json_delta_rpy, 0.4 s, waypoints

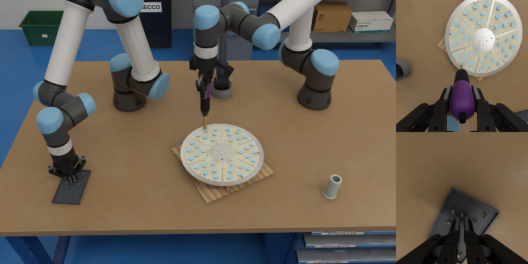R 509 -571 29, 0 -1 -100, -39 92 -1, 6. L 304 -90 256, 1 0 -100, 93 -37 0, 35. Camera 1305 -138 1034, -71 2 -70, 2 100 0

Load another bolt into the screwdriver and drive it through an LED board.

{"right": {"position": {"x": 0.0, "y": -1.0, "z": -1.0}, "rotation": {"roll": 0.0, "pitch": 0.0, "yaw": 0.5}, "grip": 0.09}, "left": {"position": {"x": -0.2, "y": -0.8, "z": 4.5}, "rotation": {"roll": -0.1, "pitch": 0.0, "yaw": 0.0}, "grip": 0.29}}
